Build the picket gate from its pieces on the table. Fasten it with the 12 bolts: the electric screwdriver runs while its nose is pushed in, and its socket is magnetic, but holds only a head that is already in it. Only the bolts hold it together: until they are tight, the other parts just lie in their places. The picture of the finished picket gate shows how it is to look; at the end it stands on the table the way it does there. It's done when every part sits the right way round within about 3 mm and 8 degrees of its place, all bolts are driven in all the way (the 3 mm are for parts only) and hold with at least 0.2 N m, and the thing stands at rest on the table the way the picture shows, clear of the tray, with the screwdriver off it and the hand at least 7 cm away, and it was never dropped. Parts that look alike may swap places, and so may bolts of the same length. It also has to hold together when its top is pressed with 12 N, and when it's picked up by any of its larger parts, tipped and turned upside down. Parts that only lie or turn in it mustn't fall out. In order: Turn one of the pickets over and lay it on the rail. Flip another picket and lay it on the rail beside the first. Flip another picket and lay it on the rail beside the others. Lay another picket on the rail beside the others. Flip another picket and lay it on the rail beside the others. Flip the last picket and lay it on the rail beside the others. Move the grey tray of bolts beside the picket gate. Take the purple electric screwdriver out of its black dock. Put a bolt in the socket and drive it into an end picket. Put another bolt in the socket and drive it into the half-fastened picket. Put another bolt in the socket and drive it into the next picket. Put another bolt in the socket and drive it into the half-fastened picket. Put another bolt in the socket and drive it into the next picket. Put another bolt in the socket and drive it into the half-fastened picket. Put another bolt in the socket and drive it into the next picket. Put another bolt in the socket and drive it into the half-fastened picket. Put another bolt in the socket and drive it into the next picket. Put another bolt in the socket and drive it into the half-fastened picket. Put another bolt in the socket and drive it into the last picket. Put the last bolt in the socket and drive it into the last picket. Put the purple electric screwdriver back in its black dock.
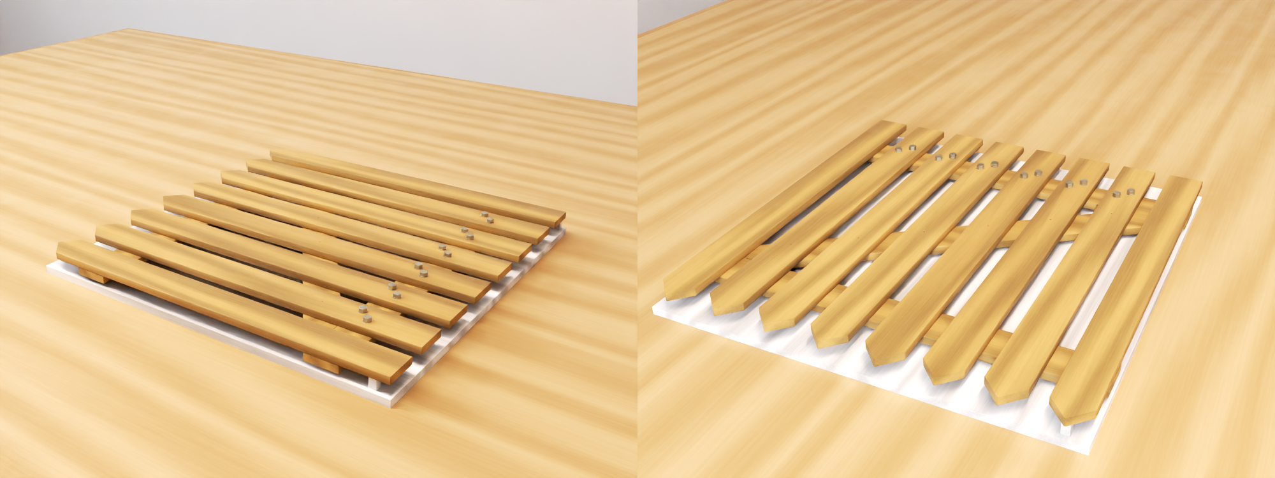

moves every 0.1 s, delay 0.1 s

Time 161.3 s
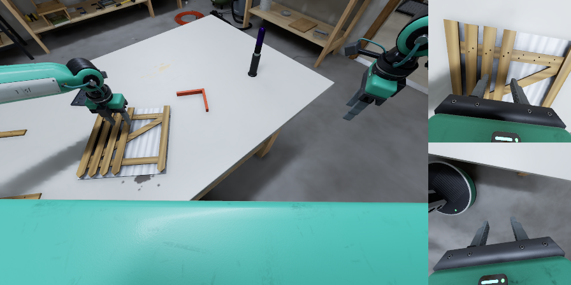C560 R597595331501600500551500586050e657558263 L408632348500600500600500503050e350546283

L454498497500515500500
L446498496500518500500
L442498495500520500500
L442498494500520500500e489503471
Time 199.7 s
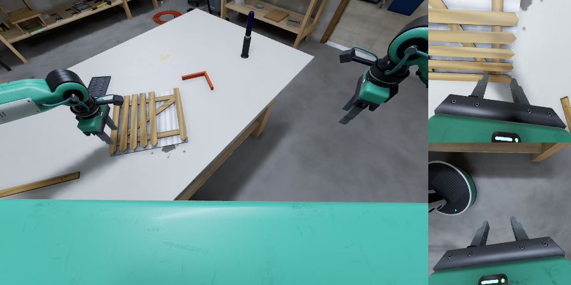C560 R597600331501600500551500586050e658561262 L407629331500600500509500400050e342555267

B493486581
B492486582
B492485582
B492486581
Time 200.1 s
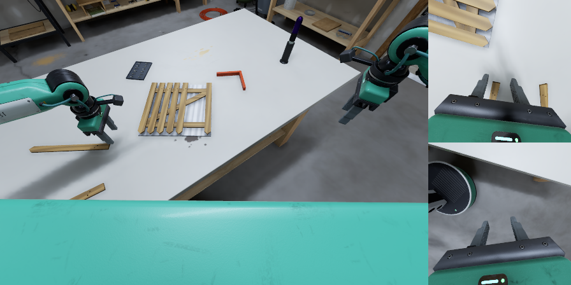C560 R597600331501600500551500586050e658561262 L407629331500600500509500400050e342555267

L501499499 B493486578
B494487572
B494488566
B494490559
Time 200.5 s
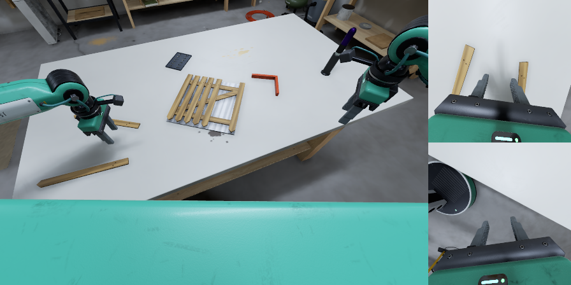C559 R598600331501600500551500586050e657561266 L407629331500600500509500400050e342555263

B495492550
B496493540
B497495530
B498497519
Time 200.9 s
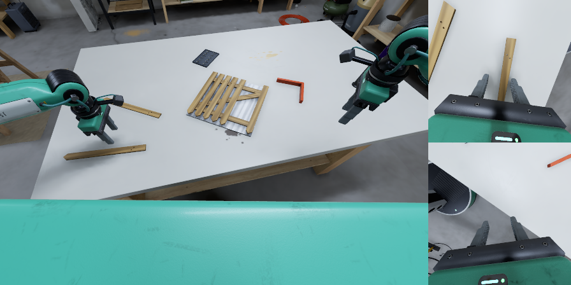C559 R598600331501600500551500586050e658561263 L407629331500600500509500400050e342555267

B499499508
hold
hold
hold
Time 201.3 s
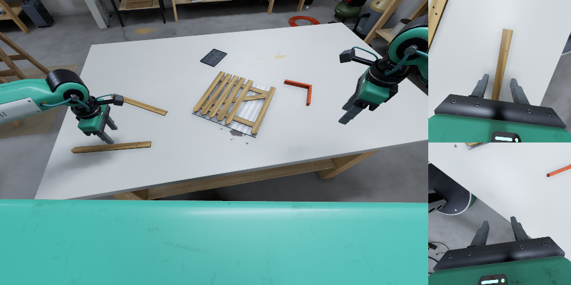C560 R597600331501600500551500586050e658561262 L407629331500600500509500400050e342555267

hold
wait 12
L498503499
L495507498
L491516497
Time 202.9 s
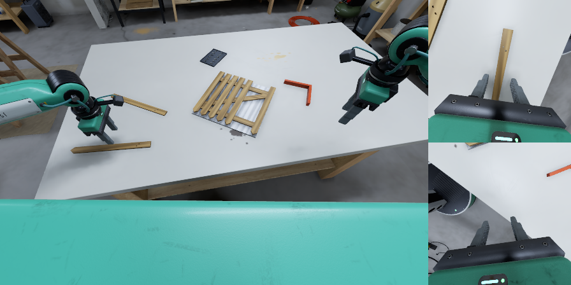C560 R597600331501600500551500586050e657561262 L407630331500600500509500400050e342555267

L488525496
L487530496500499500500
L488529497
L492524498
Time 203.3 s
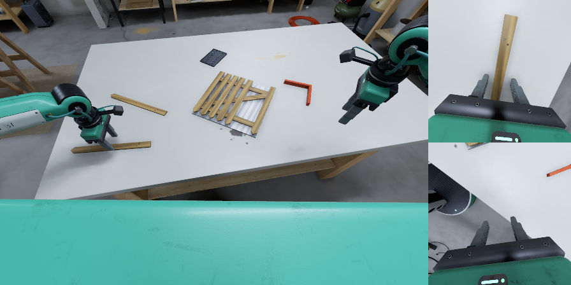C560 R597600331501600500551500586050e658561262 L402640330500600500510500400050e342557265

L496517498
L499510499
L500505499
L501501499
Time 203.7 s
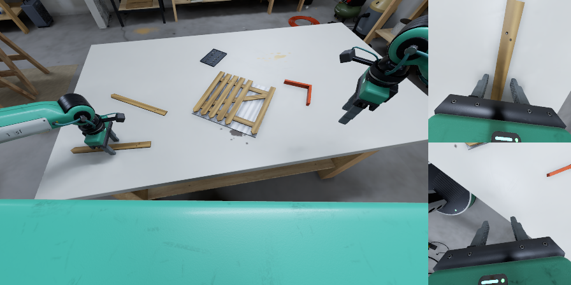C560 R597600331501600500551500586050e658561262 L400647330500600500510500400050e342559265

hold
hold
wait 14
L500499499500500500482
hold
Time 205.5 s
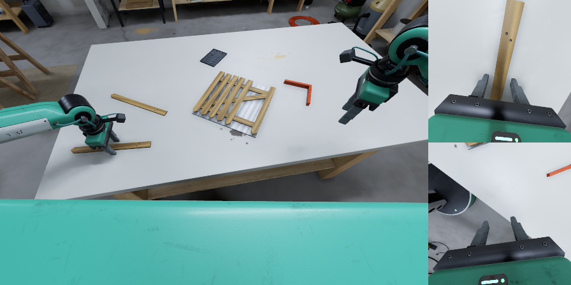C560 R597600331501600500551500586050e658561262 L400647330500600500510500400047e342559265

hold
hold
L500499499500500500496
hold
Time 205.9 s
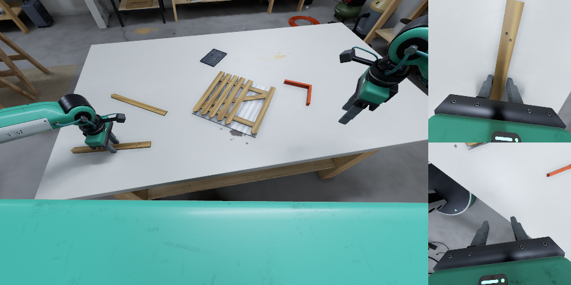C560 R597600331501600500551500586050e658561262 L400647330500600500510500400028e342559265

L500499499501500500496
hold
L500499499500500500500
L500498500
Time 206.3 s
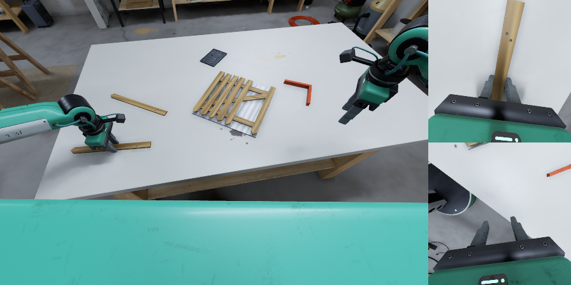C560 R597600331501600500551500586050e658561262 L400647330500600501510501400026e342559265

L500495500500500500493
L500490499
R499499499500500501500 L501483499500500499500
R496499500500501505500 L505475500500499497500
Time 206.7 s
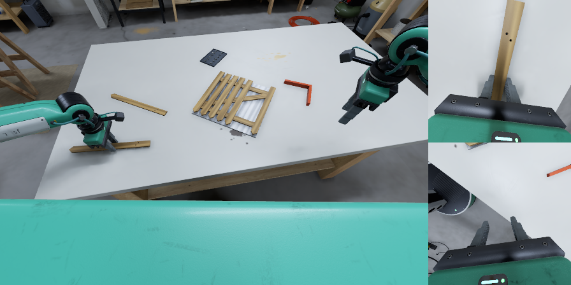C560 R597600331501600500551500586050e658561262 L400644330500600500510500400026e342559264

R490499502500502511500 L512469500500498493500
R482498504500502519500 L521465502500497487500
R476497506500503526500 L529463504499496481500
R472496507499504531500 L537461507498494475500e499493498
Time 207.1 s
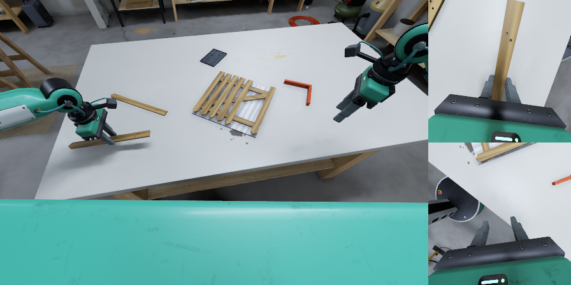C560 R592599333481598500552510585050e658561261 L407632331513599501513499401026e341557261

R470495509499504534500 L542459508497493472500
R469493510498504535500 L544459508497493471500
R468493510497505536500 L546461507495492470500
R466492511495507535500 L548462507493489471500
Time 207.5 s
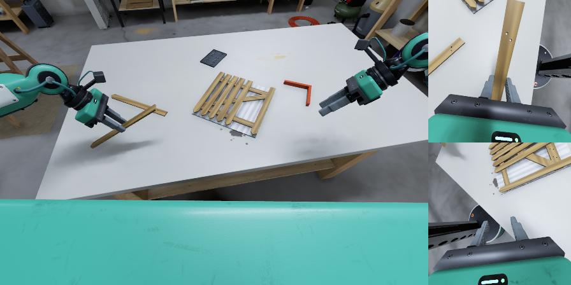C559 R579598337438578499545537581050e659563256 L424616334550586500520488403026e340556261

R463492512492508533500 L550464507489488472500
R460491513488508532500 L553467507486487473500e506503519
R458490514484508531500 L554471508483486474500
R458490516482507530500 L552473509480487474500
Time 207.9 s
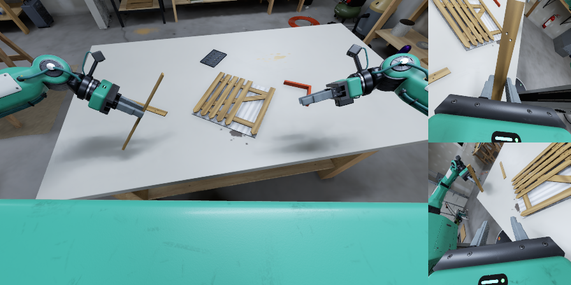C560 R563595342409541500529566569050e658569259 L445602337580560499527463411026e342558266

R458492516480505527500 L550475509478488475500
R459493516477504522500 L548478509476489477500e514513530
R460494516474503516500e483524530 L547483508475491480500
R459495515471502509500 L544489508473492483500
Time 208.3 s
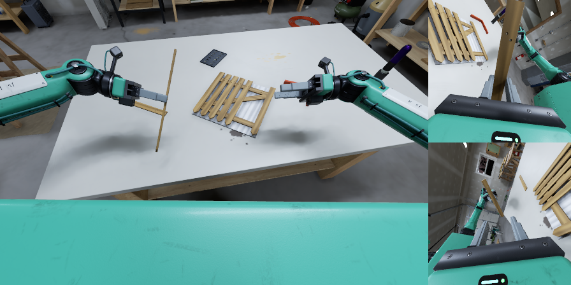C560 R546591349400506500506591542050e651581269 L466591341595530499522428434026e346560276

R457495513472501504500 L542495507470493486500
R454498510476501501500 L541500507469495488500
R452499507483501500500 L541502507470496489500
R450499504490500500500 L540502505474497491500e525518529
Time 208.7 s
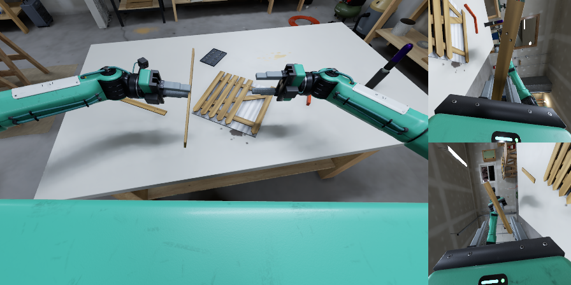C560 R527589355400500500500600506050e644585282 L484589345600510499509405472026e354567289

R451498501496500500500 L536502503479498493500
R454499499 L529501501486500496500
R460499499 L522500500493500498500
R469500499 L514499500497500499500
